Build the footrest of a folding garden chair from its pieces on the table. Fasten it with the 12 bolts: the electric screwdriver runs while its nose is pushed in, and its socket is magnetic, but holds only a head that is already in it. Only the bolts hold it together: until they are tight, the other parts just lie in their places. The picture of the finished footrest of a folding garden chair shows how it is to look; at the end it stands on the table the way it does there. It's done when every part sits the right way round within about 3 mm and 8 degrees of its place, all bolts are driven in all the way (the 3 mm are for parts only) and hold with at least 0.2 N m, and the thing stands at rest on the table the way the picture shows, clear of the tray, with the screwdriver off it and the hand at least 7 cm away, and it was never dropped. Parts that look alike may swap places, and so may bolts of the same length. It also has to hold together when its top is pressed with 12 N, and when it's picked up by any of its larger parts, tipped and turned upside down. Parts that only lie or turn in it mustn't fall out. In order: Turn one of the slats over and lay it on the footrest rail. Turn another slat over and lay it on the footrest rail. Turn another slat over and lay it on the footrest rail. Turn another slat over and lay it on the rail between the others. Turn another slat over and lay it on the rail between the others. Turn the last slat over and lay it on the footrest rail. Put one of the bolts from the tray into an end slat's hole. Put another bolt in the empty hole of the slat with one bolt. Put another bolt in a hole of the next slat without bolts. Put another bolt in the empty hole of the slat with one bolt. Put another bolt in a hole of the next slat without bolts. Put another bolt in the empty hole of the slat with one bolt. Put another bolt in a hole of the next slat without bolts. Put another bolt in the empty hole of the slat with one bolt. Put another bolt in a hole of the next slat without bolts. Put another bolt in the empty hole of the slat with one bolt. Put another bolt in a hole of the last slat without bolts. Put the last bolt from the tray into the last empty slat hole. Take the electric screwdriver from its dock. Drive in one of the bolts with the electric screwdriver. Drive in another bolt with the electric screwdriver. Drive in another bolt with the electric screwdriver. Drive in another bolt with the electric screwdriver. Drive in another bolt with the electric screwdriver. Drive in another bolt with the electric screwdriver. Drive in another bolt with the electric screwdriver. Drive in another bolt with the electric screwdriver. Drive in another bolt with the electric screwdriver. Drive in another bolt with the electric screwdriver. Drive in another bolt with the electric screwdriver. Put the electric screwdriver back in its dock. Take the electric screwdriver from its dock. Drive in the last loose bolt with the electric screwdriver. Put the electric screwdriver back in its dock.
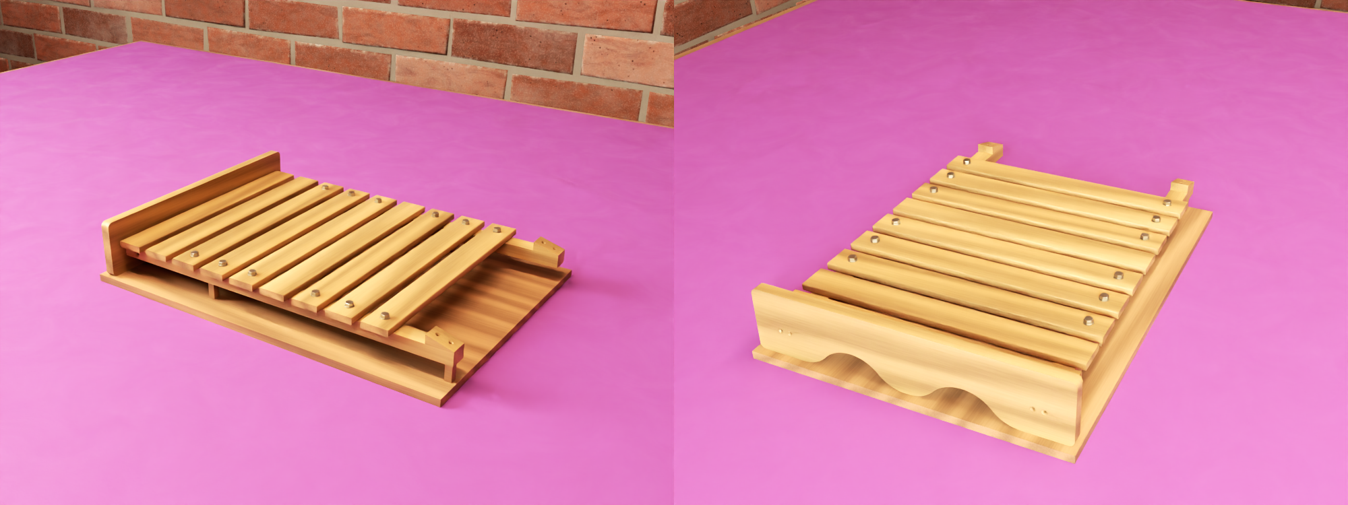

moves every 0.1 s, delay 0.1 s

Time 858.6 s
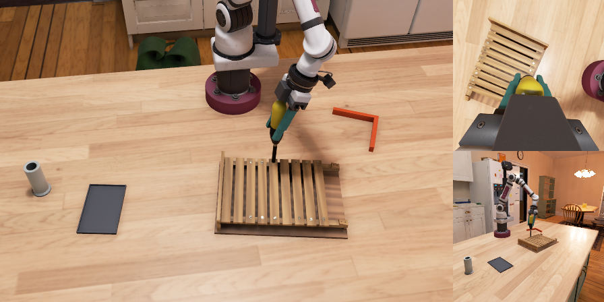C548 R527711458465593491472500596034

R500503500
hold
R500503500
hold
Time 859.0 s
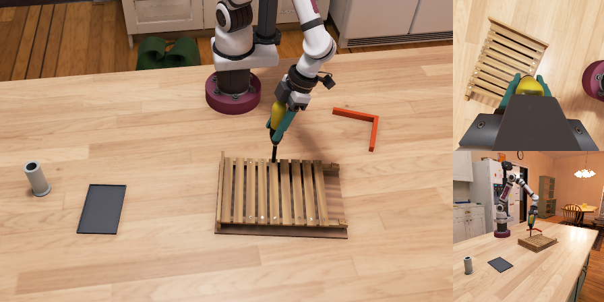C548 R527712458465593491472499596034

R499503500
hold
hold
R500504500
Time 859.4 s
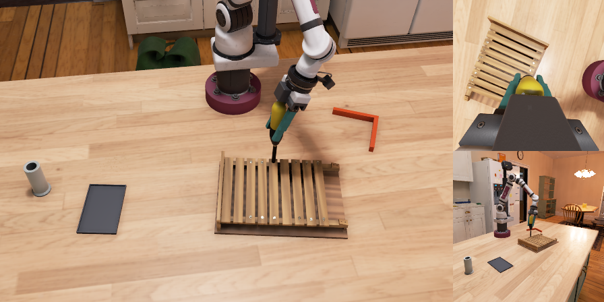C548 R527712458465593491472499596034

R500505500
R500505500
R499506500
hold
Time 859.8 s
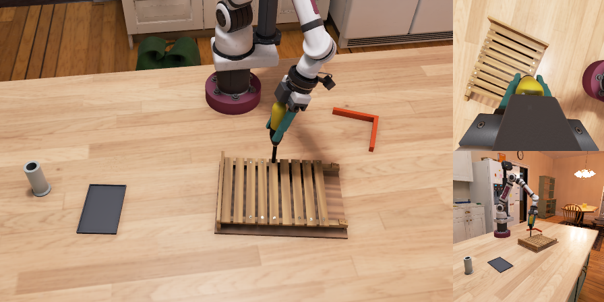C548 R527712458465593491472499596034

R499507500
hold
hold
hold
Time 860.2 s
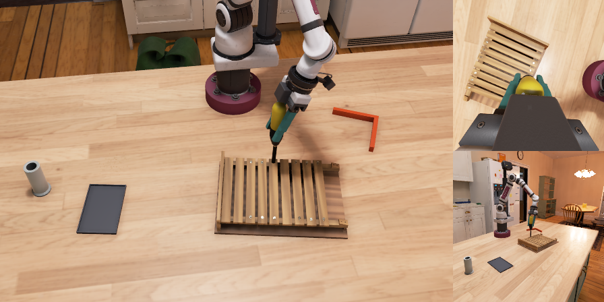C548 R527712458465593491472499596034

hold
hold
hold
hold
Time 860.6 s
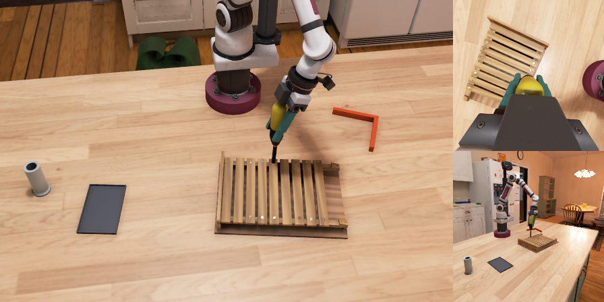C548 R527712458465593491472499596034

hold
hold
R499506500
hold
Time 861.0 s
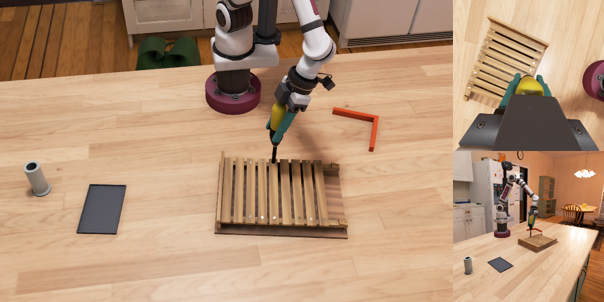C548 R527712458465593491472499596034

hold
hold
hold
hold
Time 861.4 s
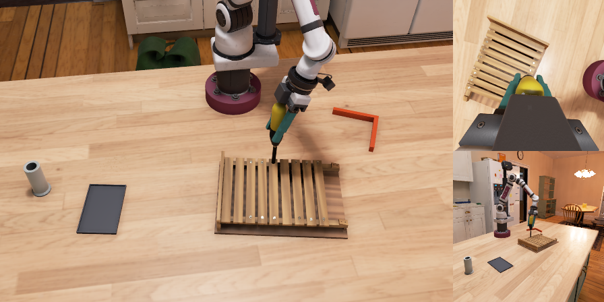C548 R527713458465593491472499596034

hold
hold
hold
hold
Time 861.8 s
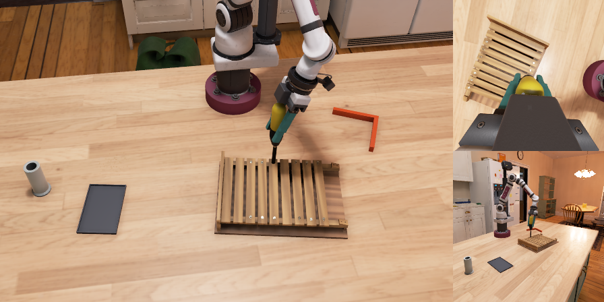C548 R527713458465593491472499596034

hold
R499505500
hold
hold
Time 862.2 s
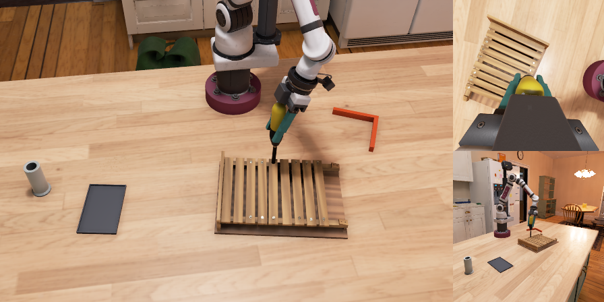C548 R527713458465593491472499596034

hold
hold
hold
hold
hold
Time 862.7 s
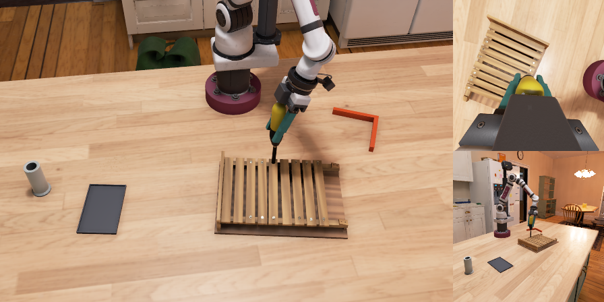C548 R527713458465593491472499596034

hold
hold
hold
hold
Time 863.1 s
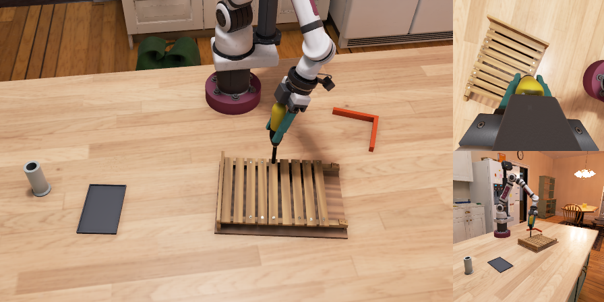C548 R527713458466593491472499596034

hold
hold
hold
hold
hold
